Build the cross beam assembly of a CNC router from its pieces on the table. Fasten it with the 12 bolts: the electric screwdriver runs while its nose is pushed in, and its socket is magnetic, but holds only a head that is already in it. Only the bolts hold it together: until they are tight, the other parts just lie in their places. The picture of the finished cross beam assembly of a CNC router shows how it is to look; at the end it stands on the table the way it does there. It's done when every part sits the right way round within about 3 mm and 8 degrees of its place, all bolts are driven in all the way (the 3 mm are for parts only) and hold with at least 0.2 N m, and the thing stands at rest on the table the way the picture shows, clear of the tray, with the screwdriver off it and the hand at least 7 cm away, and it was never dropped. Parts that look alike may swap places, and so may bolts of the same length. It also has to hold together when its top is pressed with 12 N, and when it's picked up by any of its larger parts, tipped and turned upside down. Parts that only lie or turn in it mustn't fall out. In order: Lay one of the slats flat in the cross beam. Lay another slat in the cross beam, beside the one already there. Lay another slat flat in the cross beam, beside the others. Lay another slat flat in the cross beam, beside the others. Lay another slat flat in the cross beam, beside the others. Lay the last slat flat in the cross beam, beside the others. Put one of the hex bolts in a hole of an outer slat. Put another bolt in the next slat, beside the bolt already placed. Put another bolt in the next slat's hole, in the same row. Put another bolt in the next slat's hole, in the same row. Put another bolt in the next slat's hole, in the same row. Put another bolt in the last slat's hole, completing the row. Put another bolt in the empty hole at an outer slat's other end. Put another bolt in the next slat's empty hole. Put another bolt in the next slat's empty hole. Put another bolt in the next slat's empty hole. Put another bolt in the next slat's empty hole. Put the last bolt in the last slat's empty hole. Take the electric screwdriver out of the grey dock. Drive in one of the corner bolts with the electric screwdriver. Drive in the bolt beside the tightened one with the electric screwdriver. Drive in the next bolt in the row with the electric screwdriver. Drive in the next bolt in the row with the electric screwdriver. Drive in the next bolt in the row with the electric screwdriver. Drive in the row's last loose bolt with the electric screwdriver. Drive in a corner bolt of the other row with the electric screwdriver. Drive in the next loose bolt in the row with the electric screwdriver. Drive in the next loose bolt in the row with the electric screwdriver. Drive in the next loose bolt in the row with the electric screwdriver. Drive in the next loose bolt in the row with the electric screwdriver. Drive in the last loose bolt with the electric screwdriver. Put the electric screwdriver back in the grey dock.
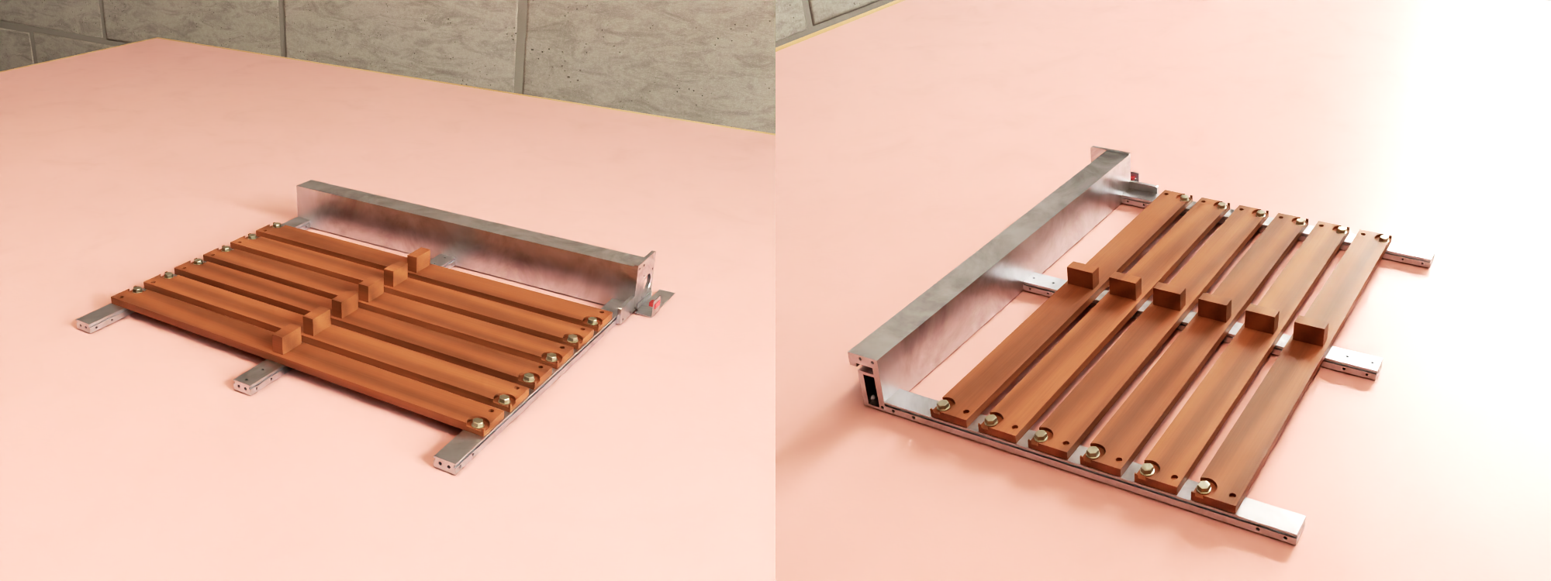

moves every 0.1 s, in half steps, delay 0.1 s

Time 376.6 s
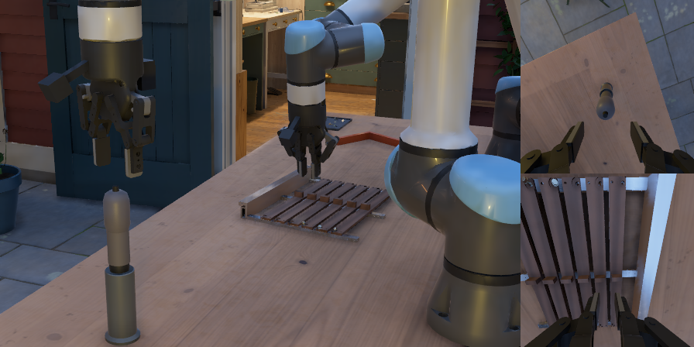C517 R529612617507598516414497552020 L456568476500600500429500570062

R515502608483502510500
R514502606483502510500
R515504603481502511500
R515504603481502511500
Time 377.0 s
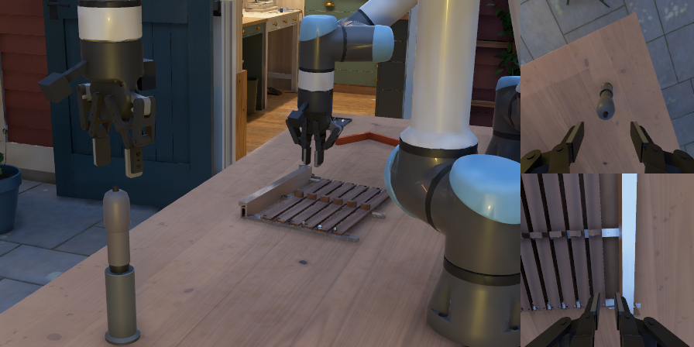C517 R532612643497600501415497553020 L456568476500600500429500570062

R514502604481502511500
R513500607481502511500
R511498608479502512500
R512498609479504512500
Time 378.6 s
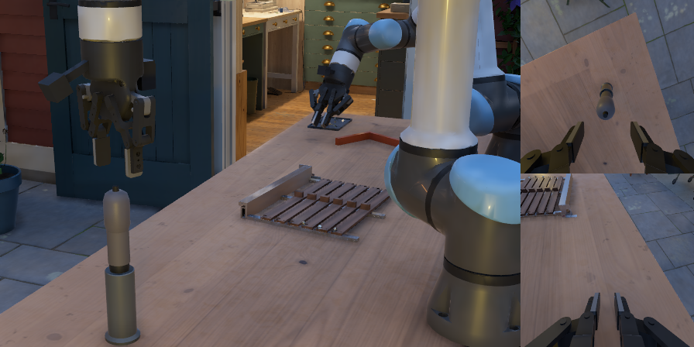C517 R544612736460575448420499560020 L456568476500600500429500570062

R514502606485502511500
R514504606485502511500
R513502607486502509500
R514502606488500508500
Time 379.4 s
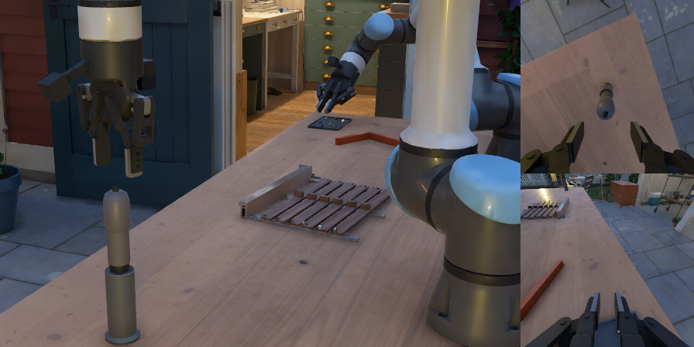C517 R550613778450559437421499562020 L456568476500600500429500570062

R503528530
R501524513
R502516504
R500508500
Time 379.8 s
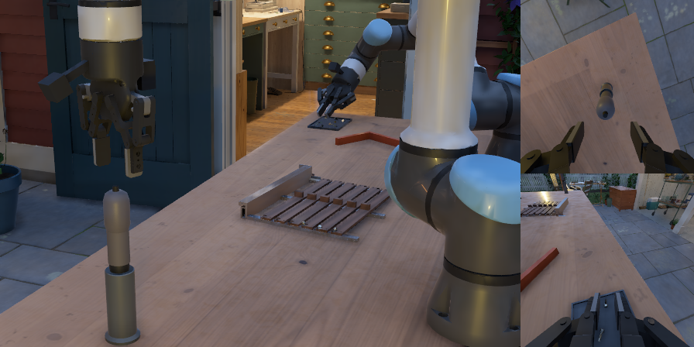C517 R551619786449557436421499562020 L456568476500600500429500570062

hold
hold
hold
hold
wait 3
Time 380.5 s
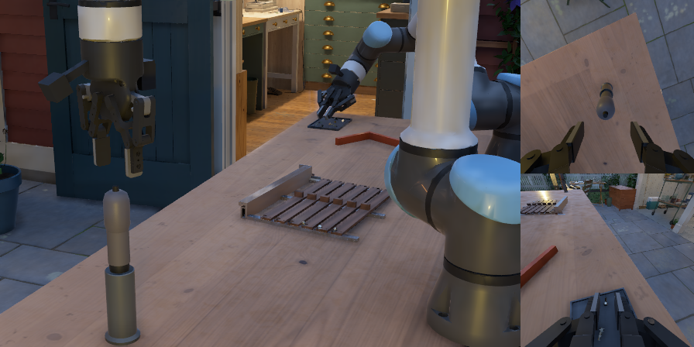C517 R551620786449557436421499562020 L456568476500600500429500570062

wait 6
R500500500500500500491
R499504498
R498508496
R498510496
R498508496
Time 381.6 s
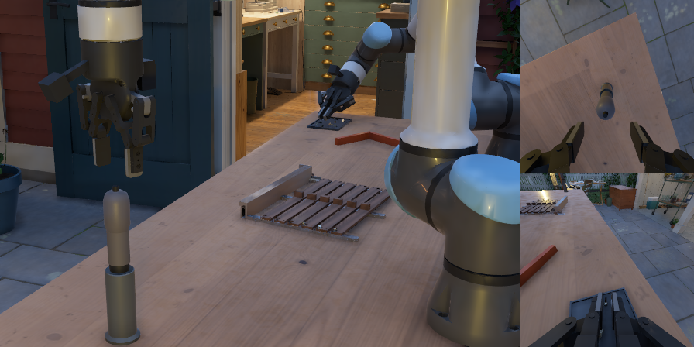C517 R551620786449557436421499562011 L456568476500600500429500570062

R500510496500498500500
R500510496
R499508498
R499506498
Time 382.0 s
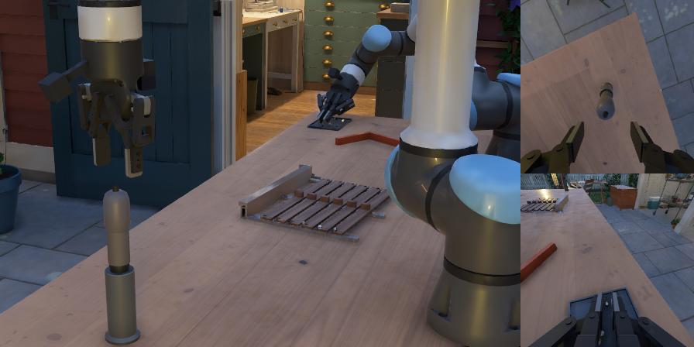C517 R551623785450557435421499561011 L456568476500600500429500570062

R499506498
R499506498
R499506498
R500504500
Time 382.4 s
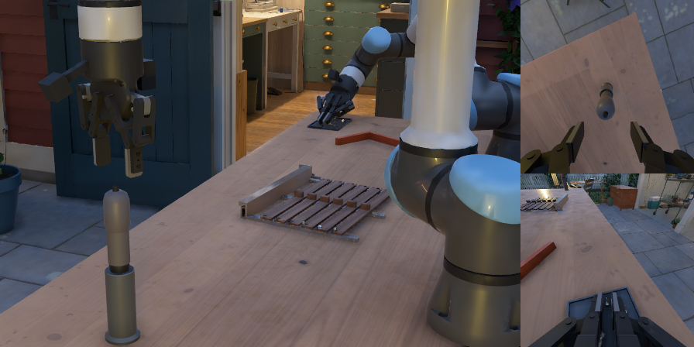C517 R551624784450557435421499561011 L456568476500600500429500570062

R500504500
hold
R499504498
R500500500
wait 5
R500500500500500500489
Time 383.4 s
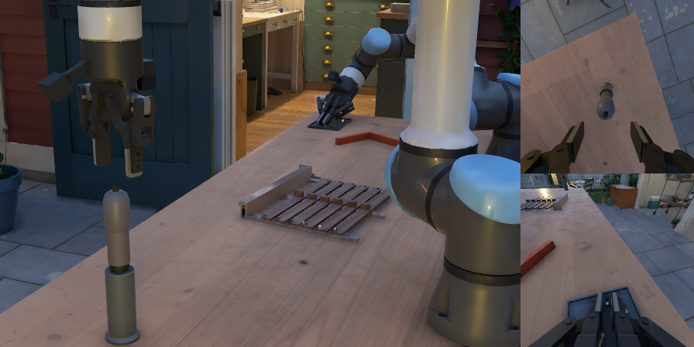C517 R551624784450557435421499561011 L456568476500600500429500570062

hold
hold
hold
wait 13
R500494500
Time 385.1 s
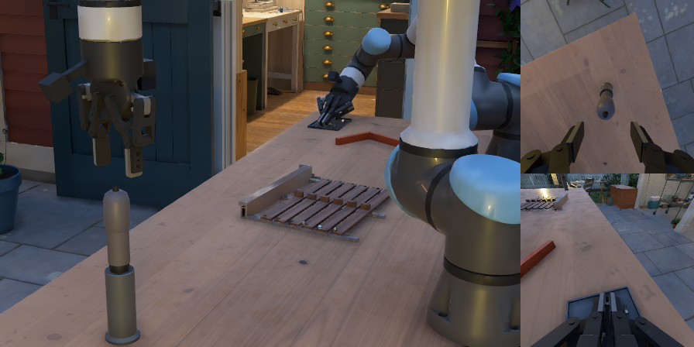C517 R551624784450557435421499561006 L456568476500600500429500570062

R498486501
R498478501
R499476498
R498464486
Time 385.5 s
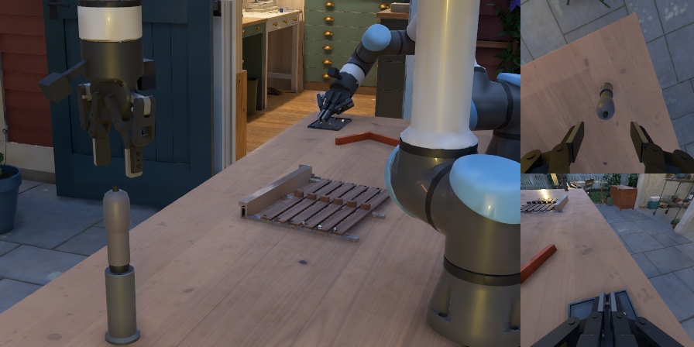C517 R551621784449557435421499561006 L456568476500600500429500570062

R494452468501500497500
R489454439506498495500
R486470414510498493500
R483484398512498492500
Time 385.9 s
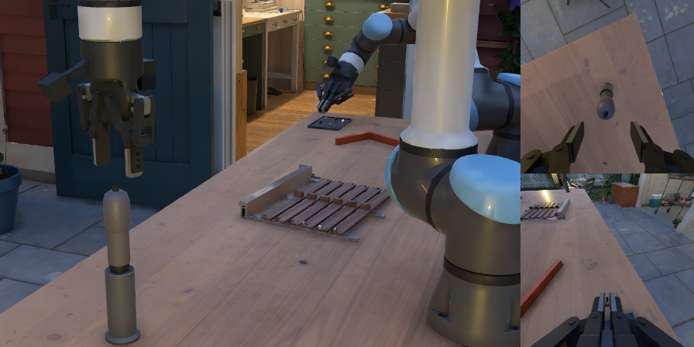C517 R548612772452561437420499560006 L456568476500600500429500570062

R482492391511498490500
R483498389513498490500
R483500393515498489500
R483500393515498489500
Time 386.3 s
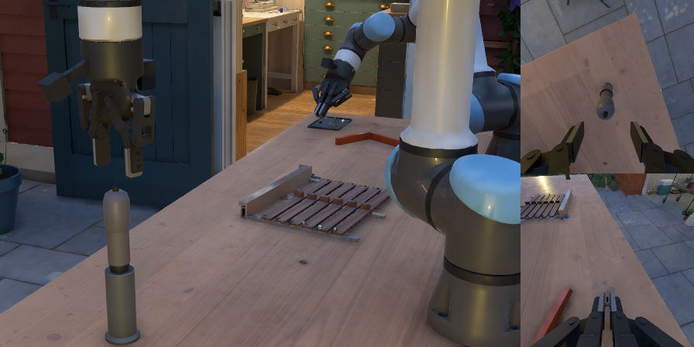C517 R545611751457569442419500559006 L456568476500600500429500570062

R484500395515498489500
R484498395517498490500
R485496397519498489500
R484496399518498487500
